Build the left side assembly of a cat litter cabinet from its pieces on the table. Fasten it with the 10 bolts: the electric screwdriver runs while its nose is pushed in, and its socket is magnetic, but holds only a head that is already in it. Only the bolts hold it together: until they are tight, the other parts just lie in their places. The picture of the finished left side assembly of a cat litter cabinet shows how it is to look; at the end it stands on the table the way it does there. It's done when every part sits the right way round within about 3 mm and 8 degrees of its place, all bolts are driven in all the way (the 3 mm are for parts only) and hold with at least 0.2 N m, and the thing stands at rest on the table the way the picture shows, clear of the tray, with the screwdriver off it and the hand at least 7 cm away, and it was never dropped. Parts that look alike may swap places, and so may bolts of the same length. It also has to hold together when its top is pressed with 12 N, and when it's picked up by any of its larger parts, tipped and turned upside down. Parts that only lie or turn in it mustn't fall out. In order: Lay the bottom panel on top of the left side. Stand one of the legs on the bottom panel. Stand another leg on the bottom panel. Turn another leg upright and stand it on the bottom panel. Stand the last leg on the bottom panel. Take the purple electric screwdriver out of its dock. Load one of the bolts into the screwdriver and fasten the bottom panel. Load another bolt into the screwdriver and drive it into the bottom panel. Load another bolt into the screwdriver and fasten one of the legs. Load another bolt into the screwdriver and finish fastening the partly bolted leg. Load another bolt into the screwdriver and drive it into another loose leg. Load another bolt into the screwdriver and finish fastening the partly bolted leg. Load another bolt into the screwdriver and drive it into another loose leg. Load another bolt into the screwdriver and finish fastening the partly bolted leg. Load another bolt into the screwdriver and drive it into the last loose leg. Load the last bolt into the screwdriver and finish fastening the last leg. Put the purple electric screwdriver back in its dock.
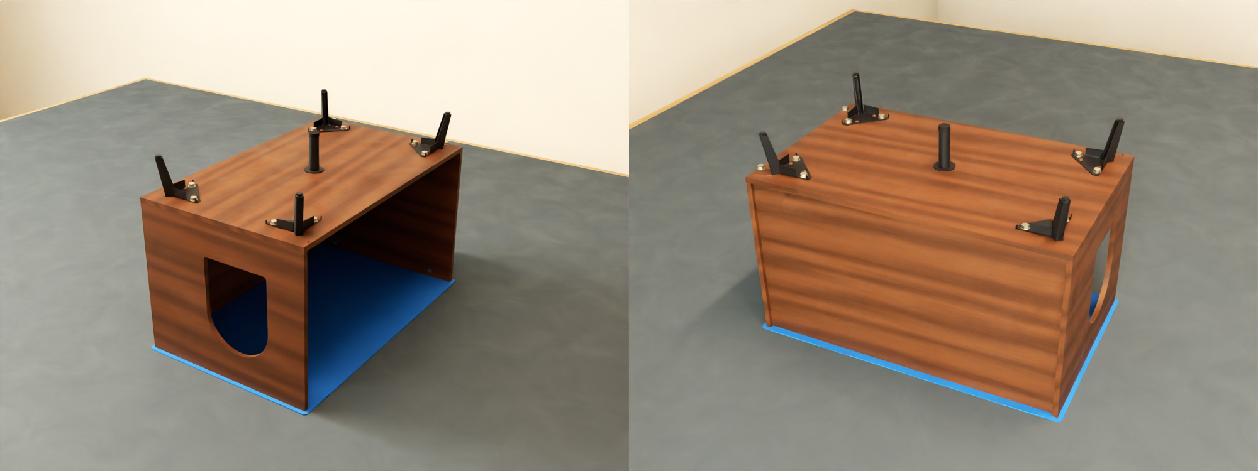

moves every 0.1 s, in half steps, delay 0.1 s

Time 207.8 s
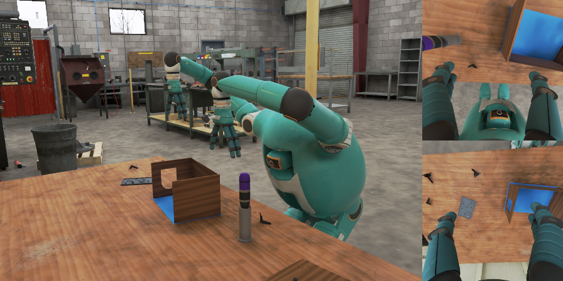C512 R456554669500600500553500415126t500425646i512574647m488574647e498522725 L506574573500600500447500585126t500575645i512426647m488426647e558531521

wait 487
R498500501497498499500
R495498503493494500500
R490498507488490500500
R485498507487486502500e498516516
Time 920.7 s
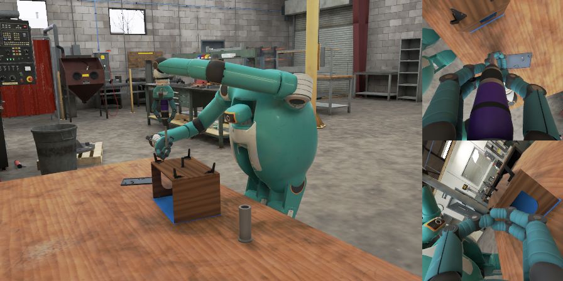C512 R446594667537499407447582478000t500495628i512505629m488504629e478585773 L445560668501600503401501511021t500520644i512481646m488482646e503509621

L503498501500554500500
L501500502500554500500
L501500502500546500500
L500500500500526500500
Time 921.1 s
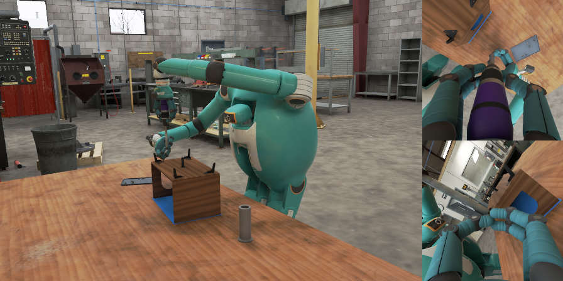C512 R447594667537499407447582478000t500495628i512505629m488504629e478585773 L445560668502600502413501549021t500520644i512481646m488482646e503510622

L500498500
L500496500
L500494500
L500494500
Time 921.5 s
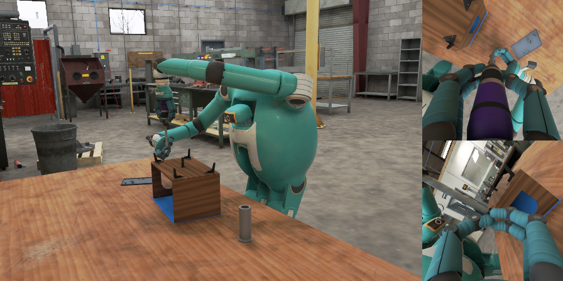C512 R446594667537499407447582478000t500495628i512505629m488504629e478586773 L445560668502600502416501555021t500520644i512481646m488482646e503510622

hold
L501496502
hold
hold
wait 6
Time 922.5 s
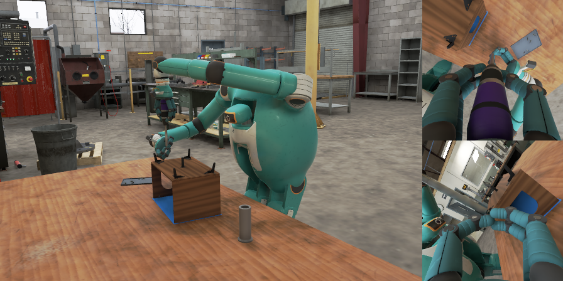C512 R446594667537499407447582478000t500495628i512505629m488504629e478586773 L445559668502600502416500555021t500520644i512481646m488482646e503510623

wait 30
L499500498
L499502498
hold
L500500500500482500500
L500500500500460500500
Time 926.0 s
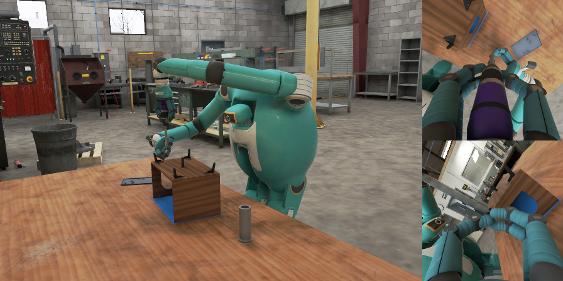C512 R446594667537499407447582478000t500495628i512505629m488504629e478586773 L445560668502600502415500553021t500520644i512481646m488482646e503510623

L500498500500448500500
L497498499500446500500
L497498499500446500500
L499498498500444500500
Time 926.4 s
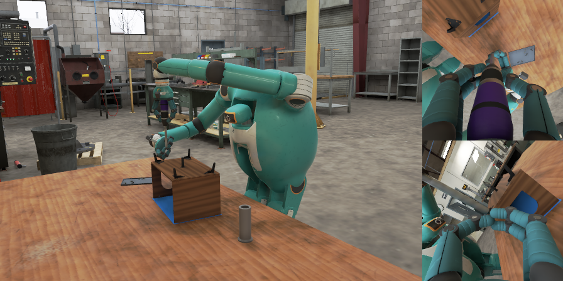C512 R446594667537499407447582478000t500495628i512505629m488504629e478585773 L444560668501600503402501519021t500519644i512481646m488482646e503510622

L502498499500444500500
L501498502500446500500
L501498502500448500500
L498498501500446500500
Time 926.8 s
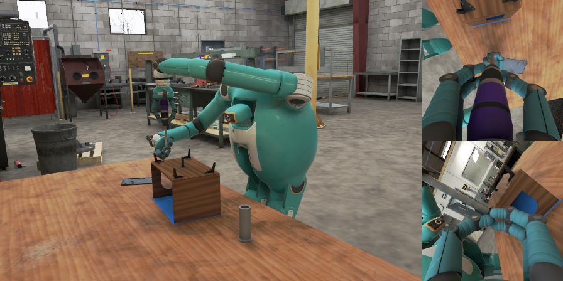C512 R447594667537499407447582478000t500495628i512505629m488504629e478586773 L444560668500600503402501478021t500520644i512481646m488482646e504509621

L497498499500446500500
L499498498500446500500
L501498497500446500500
L502498496500444500500
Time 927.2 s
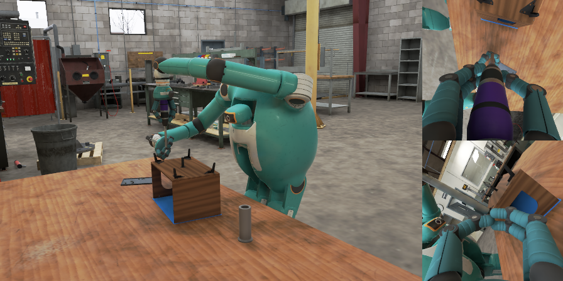C512 R446594667537499407447582478000t500495628i512505629m488504629e478586773 L444560668499600502419500441021t500520644i512481646m488482646e504508621

L502500499500444500500
L500500500500446500500
L500498500500446500500
L500498500501448502500
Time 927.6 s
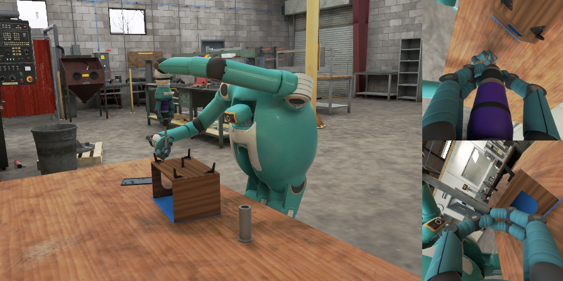C512 R446594667537499407447582478000t500495628i512505629m488504629e478586773 L444560668498600502449500414021t500520644i512481646m488482646e504507621

L502498499501464502500
L502500499
L500498500
L500496500500500500500
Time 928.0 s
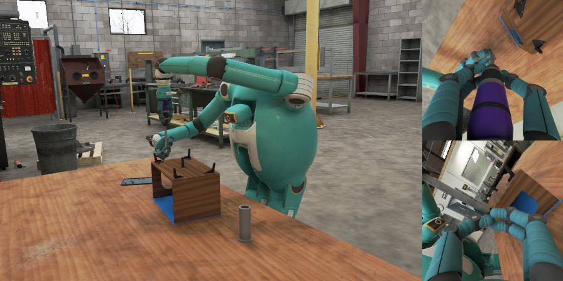C512 R446594667537499407447582478000t500495628i512505629m488504629e478586773 L444560667497600501468500405021t500520644i512481646m488482646e504506620

L500494500
L500494500
hold
hold
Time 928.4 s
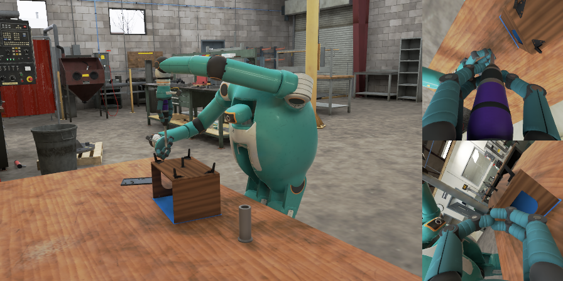C512 R447594667537499407447582478000t500495628i512505629m488504629e478586773 L444559667497600501469500405021t500520644i512481646m488482646e504505620

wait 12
L500494500
L500490500
L499486503
L497484502
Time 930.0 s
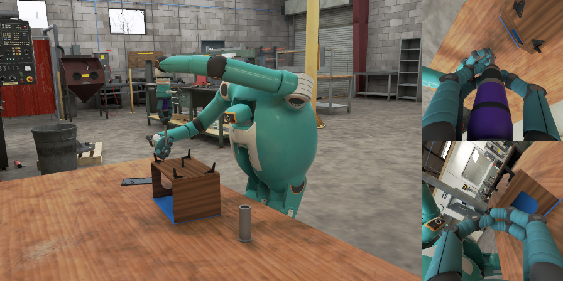C512 R446594667537499407447582478000t500495628i512505629m488504629e478585773 L444558667497600501468500405021t500520644i512481646m488482646e505505621

L495486503
hold
hold
hold
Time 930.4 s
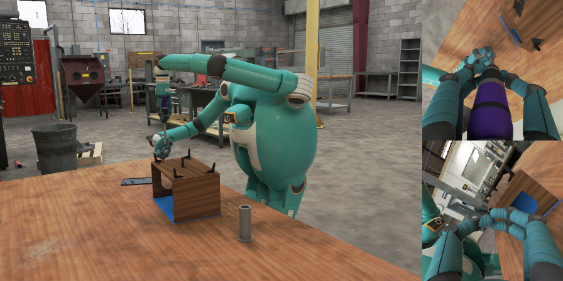C512 R446594667537499407447582478000t500495628i512505629m488504629e478585773 L443557668497600501468500405021t500520644i512481646m488482646e505504622

hold
L500496500
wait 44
L502500499
L503506498
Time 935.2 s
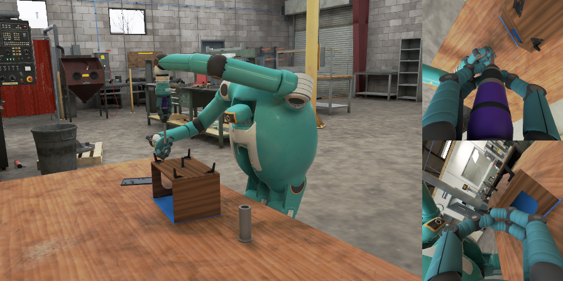C512 R446594667537499407447582478000t500495628i512505629m488504629e478585773 L443556668497600501468500405021t500520644i512481646m488482646e505504623

L505510497
L506508498
L504504499
L503504501
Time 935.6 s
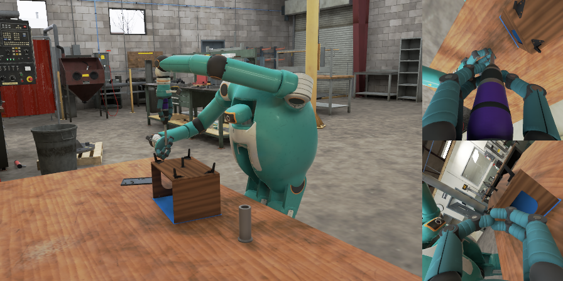C512 R446594667537499407447582478000t500495628i512505629m488504629e478586773 L444558668497600501468500405021t500520644i512481646m488482646e505505621

hold
hold
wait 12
L500500500
L499502498
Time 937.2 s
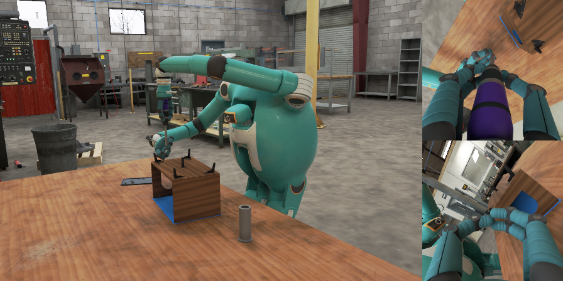C512 R446594667537499407447582478000t500495628i512505629m488504629e478585773 L445559668497600501468500405021t500520644i512481646m488482646e505505620

L499504498
L500504500
L503502501500508500500
L502500499500528500500
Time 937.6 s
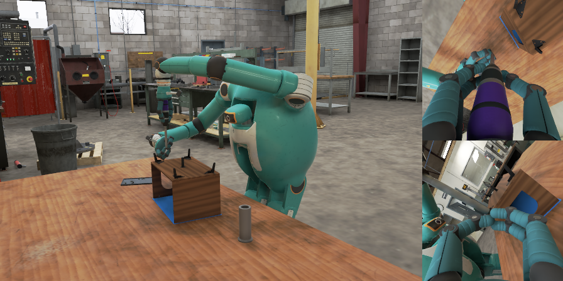C512 R446594667537499407447582478000t500495628i512505629m488504629e478586773 L444560667497600501468500405021t500520644i512481646m488482646e504506620

L500500500502546499500
L500500500502554499500
L501498502500556500500
L499498503500556500500
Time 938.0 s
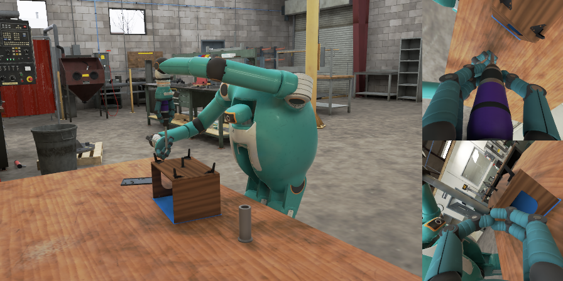C512 R446594667537499407447582478000t500495628i512505629m488504629e478586773 L444560667498600503438501421021t500520644i512481646m488482646e504507620

L498498501500554500500
L500498500500554500500
L500498500500554500500
L500498500500554500500
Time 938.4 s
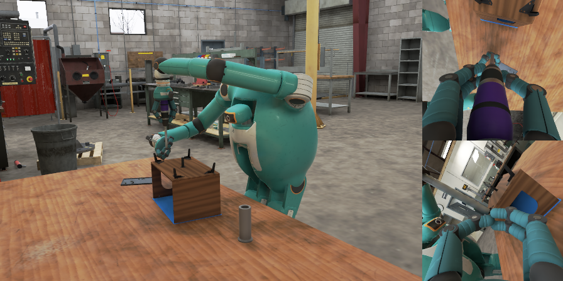C512 R446594667537499407447582478000t500495628i512505629m488504629e478586773 L444560668499600503412501452021t500520644i512481646m488482646e504508620

L501498502500554500500
L501498502500554500500
L499500503500554500500
L498500501502554499500
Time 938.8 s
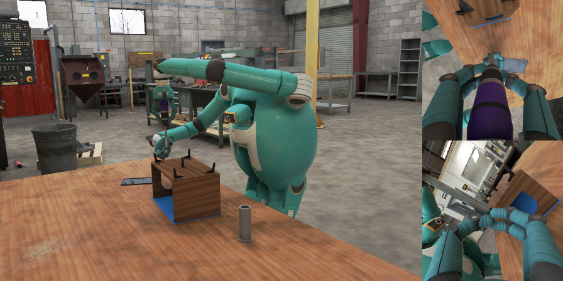C512 R447594667537499407447582478000t500495628i512505629m488504629e478586773 L444560668500600503400501491021t500520644i512481646m488482646e504509621

L500500500502554499500
L502498499500556500500
L503498501500556500500
L501498502500554500500
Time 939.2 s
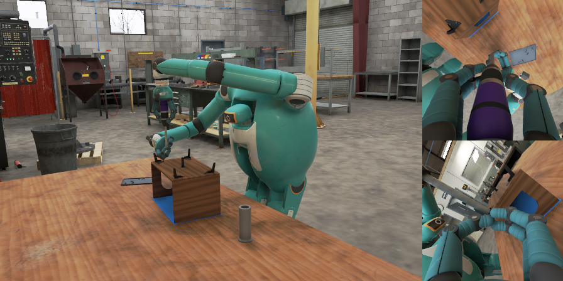C512 R446594667537499407447582478000t500495628i512505630m488504629e478586773 L445560668502600503405501531021t500520644i512481646m488482646e503510622

L500500500500546500500
L502500499500526500500
hold
L501496502
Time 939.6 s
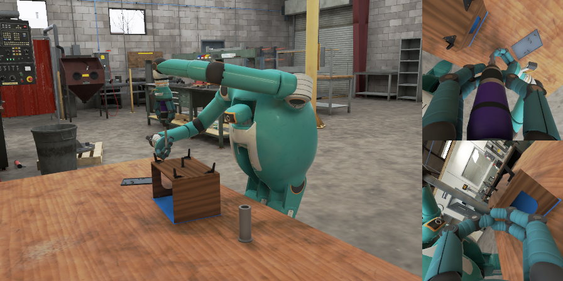C512 R447594667537499407447582478000t500495628i512505630m488504629e478586773 L445560668503600502417501555021t500520644i512481646m488482646e503510623

L500494500
L500494500
L500494500
hold
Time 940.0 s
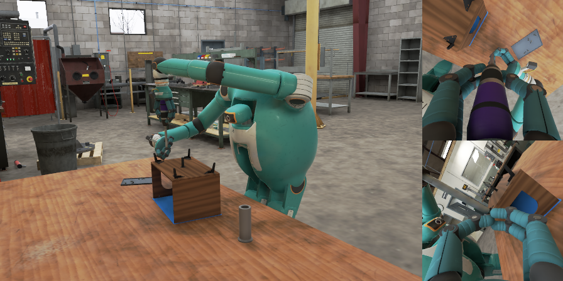C512 R446594667537499407447582478000t500495628i512505630m488504629e478586773 L445560668503600502416501555021t500520644i512481646m488482646e503510623

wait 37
L500500500
L500500500501500502500
L500502500
L500502500500496500500
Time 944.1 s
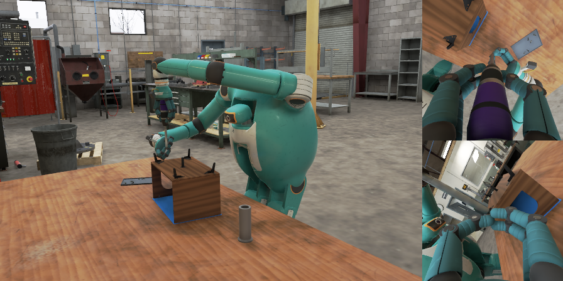C512 R446594667537499407447582478000t500495628i512505630m488504629e478585773 L445560668502600503416501555021t500520644i512481646m488482646e503510623

L500500500500478500500
L500500500500458500500
L499500498500448500500
L499500498500446500500
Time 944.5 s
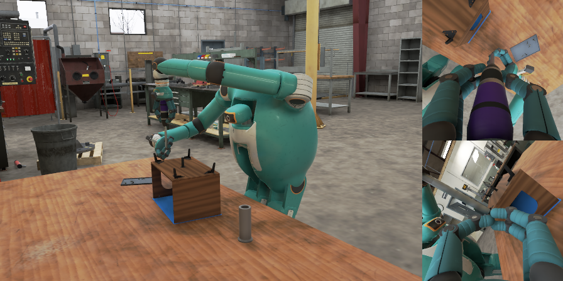C512 R446594667537499407447582478000t500495628i512505630m488504629e478586773 L444560668502600503409500541021t500519644i512481646m488482646e503510622

Rt500502499i500498499 L499498498500444500500
Rm500498499 L502498499500444500500
Rt500503499i500497499 L503500501500446500500
Rm500497499 L501498502500446500500
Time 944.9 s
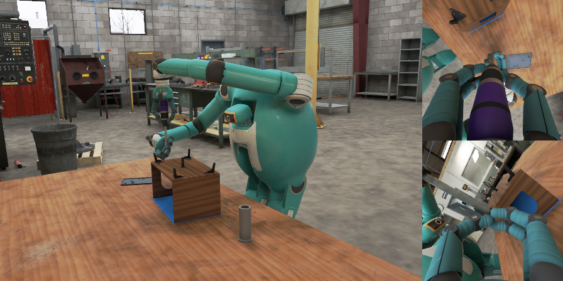C512 R446594667537499407447582478000t500495628i512505630m488504629e478586773 L444560668501600503400501501021t500519644i512481646m488482646e503509621

L498498501500446500500
Rt500501499i500498499m500499500 L498498501500446500500
Rm500499500 L500498500500446500500
L501498497500446500500
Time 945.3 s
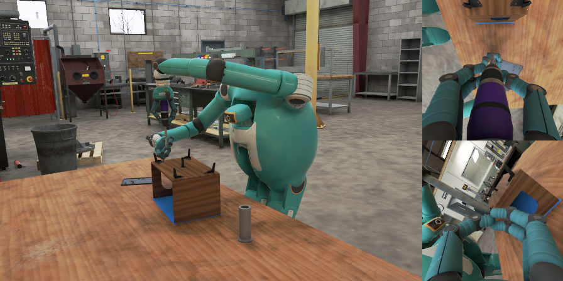C512 R446594667537499407447582478000t500495628i512505630m488504630e478586773 L444560668500600503408501462021t500520644i512481646m488482646e504508621

L501500497501446502500
L502500499501444502500
L501498502500446500500
Rt500502499m500498499 L501498502500446500500
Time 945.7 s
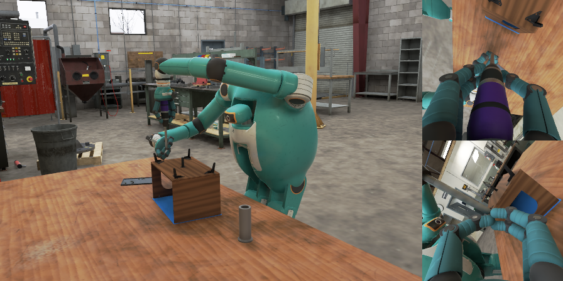C512 R446594667537499407447582478000t500495628i512505630m488504630e478586773 L444561667498600502431500428021t500519644i512481646m488482646e504507620

L501500502500446500500
L500500500500450500500
L500500500502468499500
hold
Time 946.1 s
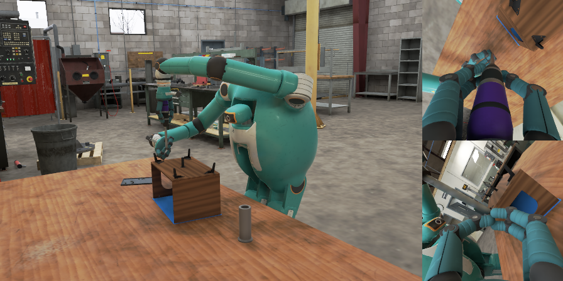C512 R446594667537499407447582478000t500495628i512505630m488504630e478586773 L444561667497600501463500407021t500520644i512481646m488483646e504506620

L500498500
L500496500
hold
L500496500
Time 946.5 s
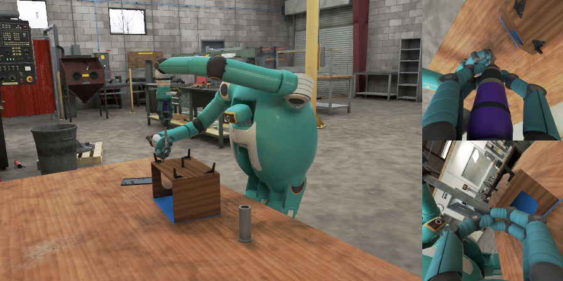C512 R446594667537499407447582478000t500495628i512505630m488504630e478586773 L444560667498600501468500405021t500520644i512481646m488483646e504506621

L500496500
hold
Rt500501499
hold
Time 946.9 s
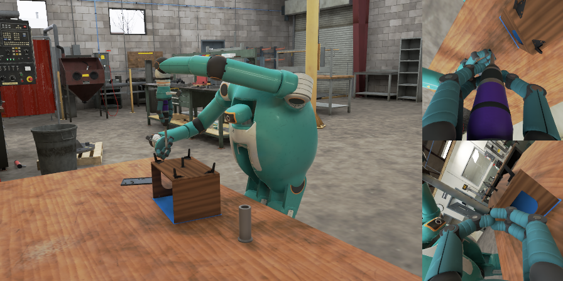C512 R446594667537499407447582478000t500495628i512505630m488504630e478586773 L444560667498600501468501405021t500520644i512481646m488482646e504505620

hold
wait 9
L501494502
L501486502
L499482503
